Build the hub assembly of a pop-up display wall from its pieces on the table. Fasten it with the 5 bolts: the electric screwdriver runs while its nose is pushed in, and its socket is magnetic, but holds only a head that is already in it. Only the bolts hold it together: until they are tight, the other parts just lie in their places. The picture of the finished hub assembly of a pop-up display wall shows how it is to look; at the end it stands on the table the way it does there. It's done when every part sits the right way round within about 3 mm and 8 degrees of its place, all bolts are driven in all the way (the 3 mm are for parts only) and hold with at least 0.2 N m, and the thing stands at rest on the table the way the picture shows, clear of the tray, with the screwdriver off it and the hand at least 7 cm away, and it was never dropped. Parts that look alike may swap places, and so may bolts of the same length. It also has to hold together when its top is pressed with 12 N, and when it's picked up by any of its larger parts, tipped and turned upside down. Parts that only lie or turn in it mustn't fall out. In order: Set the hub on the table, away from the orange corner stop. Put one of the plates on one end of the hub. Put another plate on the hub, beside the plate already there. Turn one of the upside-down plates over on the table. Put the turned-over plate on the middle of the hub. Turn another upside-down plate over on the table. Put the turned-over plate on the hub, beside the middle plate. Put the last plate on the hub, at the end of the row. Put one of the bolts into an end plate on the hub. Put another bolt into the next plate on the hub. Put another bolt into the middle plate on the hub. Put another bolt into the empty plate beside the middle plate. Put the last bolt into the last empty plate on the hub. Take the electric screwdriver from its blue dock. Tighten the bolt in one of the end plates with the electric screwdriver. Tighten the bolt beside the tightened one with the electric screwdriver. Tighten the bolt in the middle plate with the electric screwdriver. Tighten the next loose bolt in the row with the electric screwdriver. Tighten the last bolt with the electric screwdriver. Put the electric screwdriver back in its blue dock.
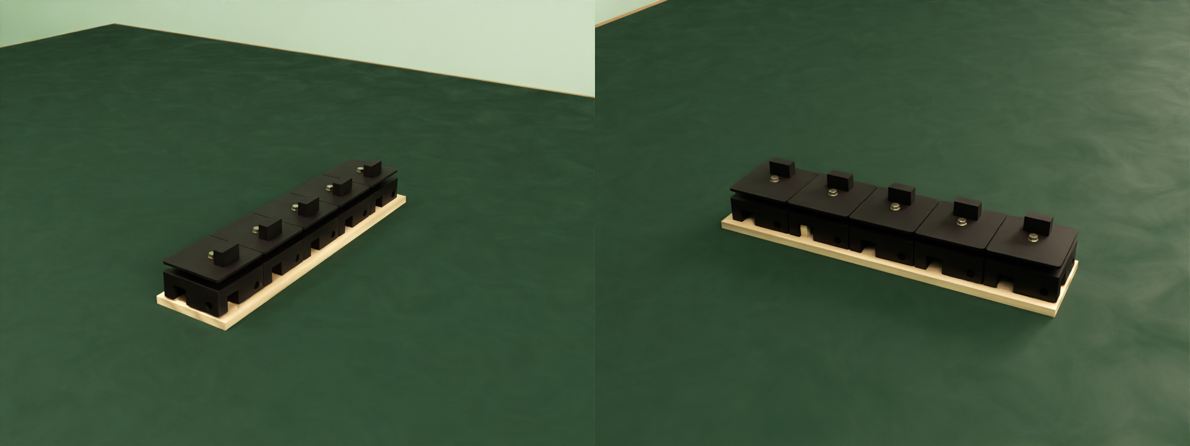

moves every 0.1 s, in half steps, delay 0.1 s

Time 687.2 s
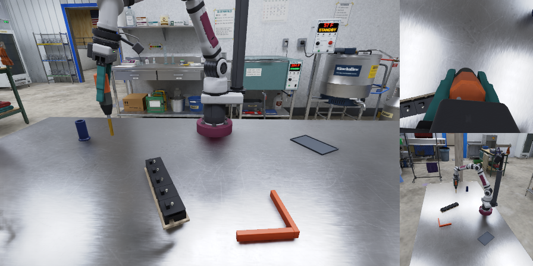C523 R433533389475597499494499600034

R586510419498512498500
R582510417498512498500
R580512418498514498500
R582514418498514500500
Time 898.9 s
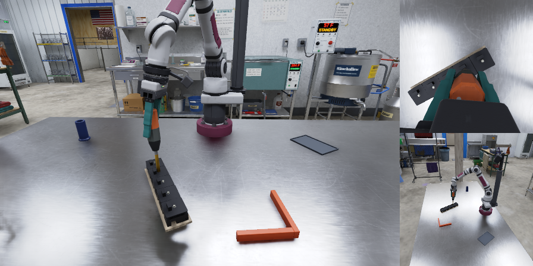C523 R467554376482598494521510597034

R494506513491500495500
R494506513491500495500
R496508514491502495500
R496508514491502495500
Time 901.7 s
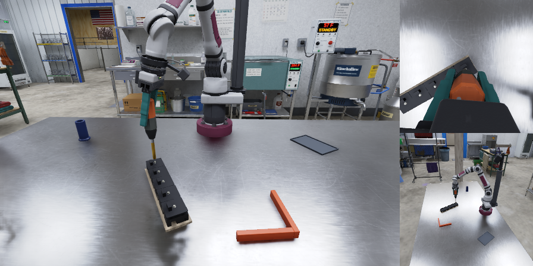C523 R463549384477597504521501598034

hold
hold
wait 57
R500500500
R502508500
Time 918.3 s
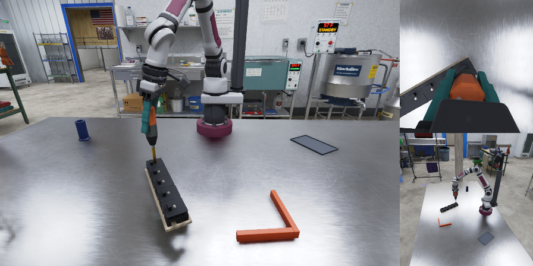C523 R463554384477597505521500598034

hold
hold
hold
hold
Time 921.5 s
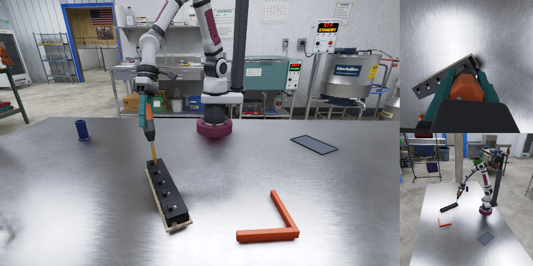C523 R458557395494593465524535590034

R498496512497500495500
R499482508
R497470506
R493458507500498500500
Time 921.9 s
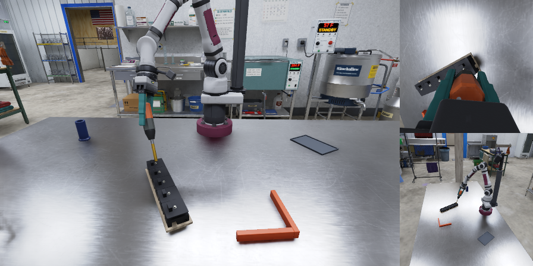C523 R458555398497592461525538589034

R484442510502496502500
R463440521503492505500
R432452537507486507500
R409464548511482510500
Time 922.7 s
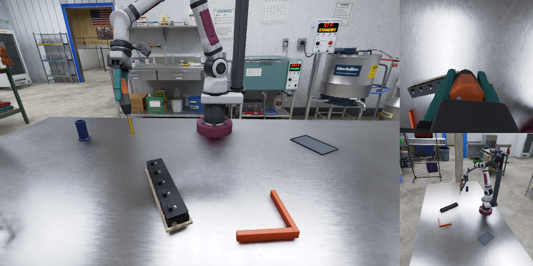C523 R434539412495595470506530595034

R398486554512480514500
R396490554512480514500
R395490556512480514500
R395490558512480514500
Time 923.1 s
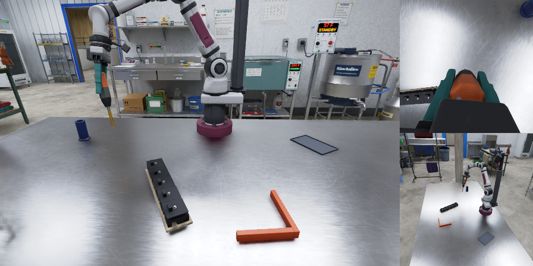C523 R410535426491597478487520597034

R393494558512478514500
R391500558512478514500
R393504558512478514500
R397508556512480514500
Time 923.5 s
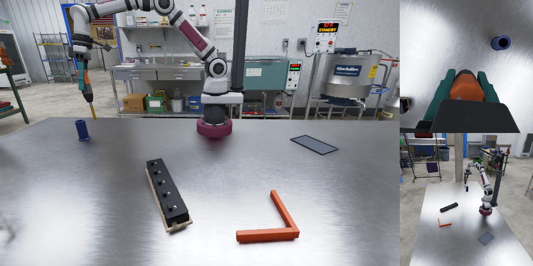C523 R390534436487598484472512595034

R406512552512482514500
R426524542509486511500
R458544524505492507500
R485556508
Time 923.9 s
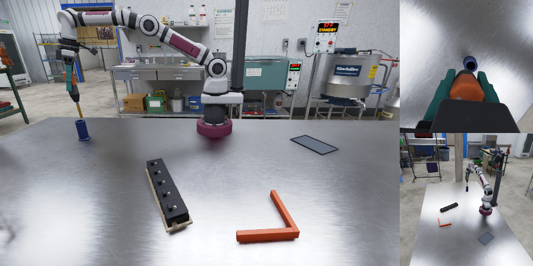C523 R372538447482598490460502591034

R498556500
R502554500
R502552500
R502544500
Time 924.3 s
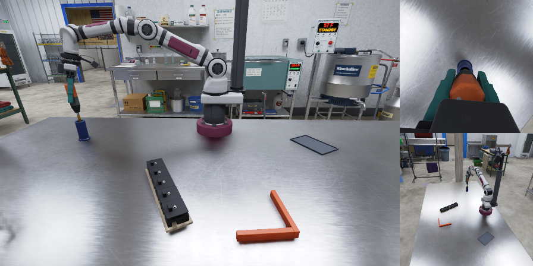C523 R370551448480598491458500591034

R502532500
R502520500
R500514500
R500512500
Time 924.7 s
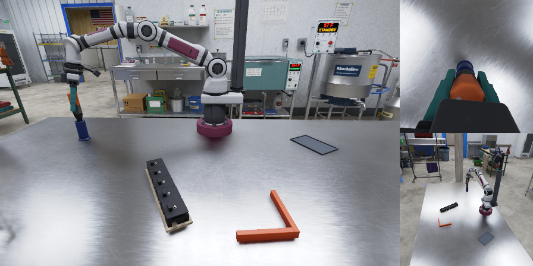C523 R370558448480598491458500591034

R500512500
R500508502
hold
hold
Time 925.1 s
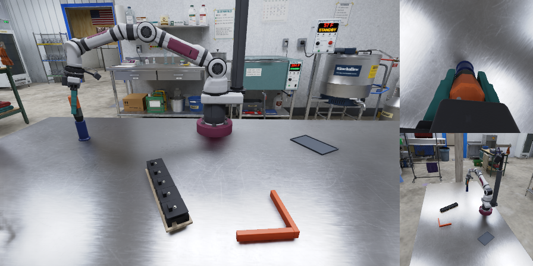C523 R370560448480598491458500591034

hold
R502498500
hold
hold
hold
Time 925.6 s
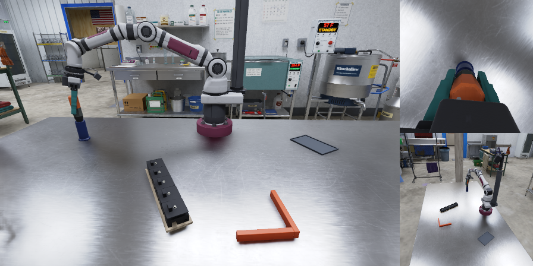C523 R370560448480598490458500591034

R500500500500498500525
hold
hold
hold
hold
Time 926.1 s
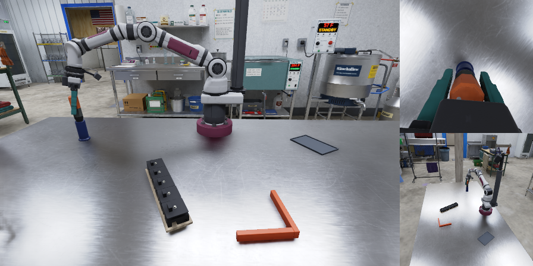C523 R370560448480598490457500591056

hold
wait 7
R500494500
R500480500
R500460500
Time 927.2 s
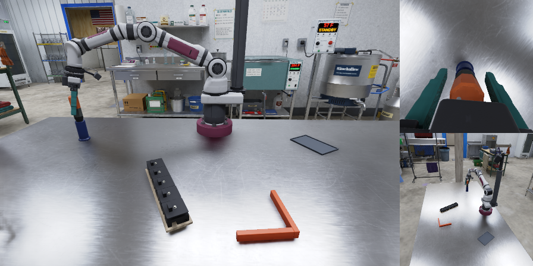C523 R370560448480598490457500591059

R502440498
R504426501
R504424503
R501436504
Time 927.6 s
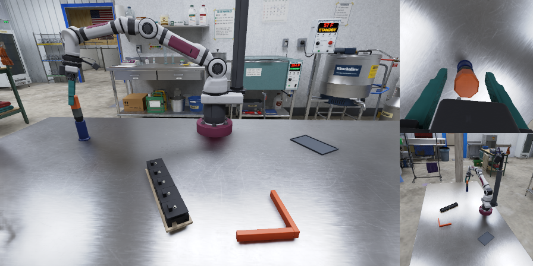C523 R370548448480597490458500591059

R500452502
R498470500
R498486498
hold
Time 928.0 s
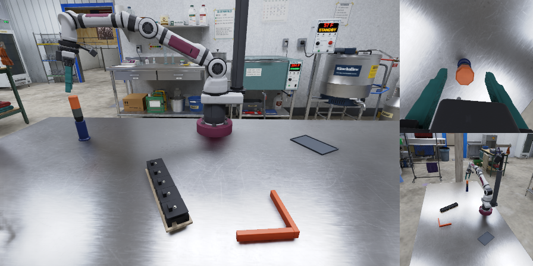C523 R370537449480598490458500591059

R500502500
hold
hold
hold
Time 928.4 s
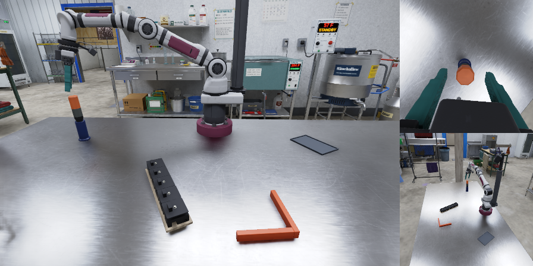C523 R370537449480598490458500591059

hold
hold
hold
hold
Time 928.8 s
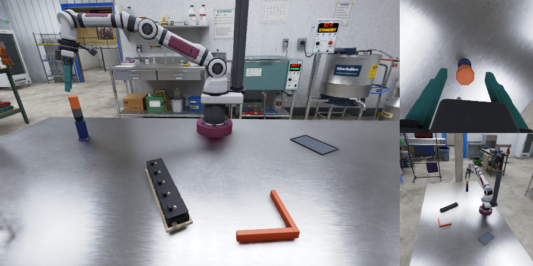C523 R370537449480598490458500591059

hold
hold
hold
hold
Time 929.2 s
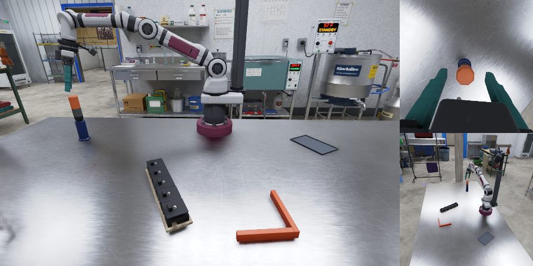C523 R370537449480598490458500591059

done
